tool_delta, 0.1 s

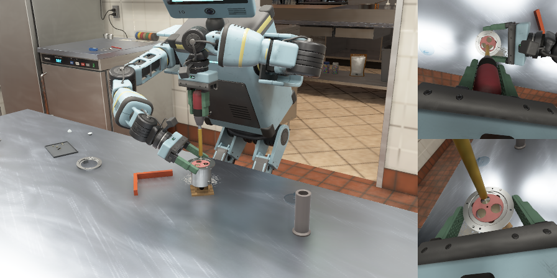R -46 535 1254, 83 50 -25, -29 1 -96, 89. L -40 365 1249, 0 100 1, -80 -1 60, 36. Base. Camera 630, -1 34 94, 100 3 0

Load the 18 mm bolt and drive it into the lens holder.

R497500501500500500488 L500500499500500500490 B500500500
